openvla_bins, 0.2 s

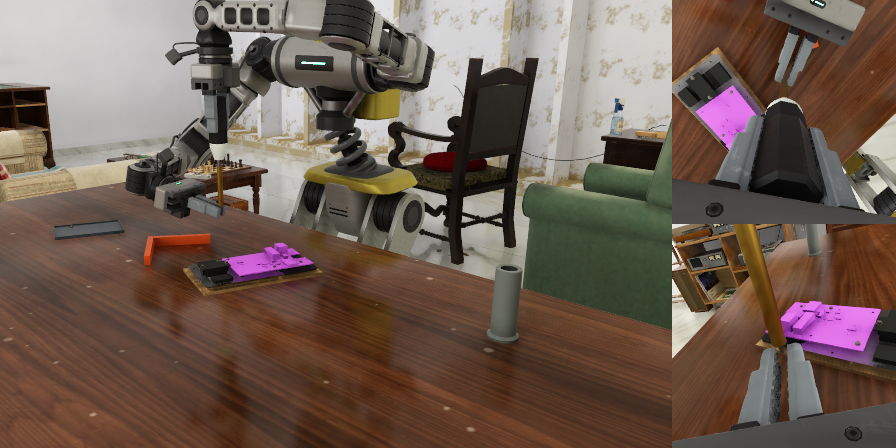R -248 -28 1317, 87 34 -35, -44 24 -86, 8. L -236 -197 1263, -1 96 28, 32 -26 91, 34. Base. Camera 1194, 2 -96 -28

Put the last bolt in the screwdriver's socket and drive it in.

125 127 129 129 128 128 21 128 127 128 128 128 128 3 128 128 128
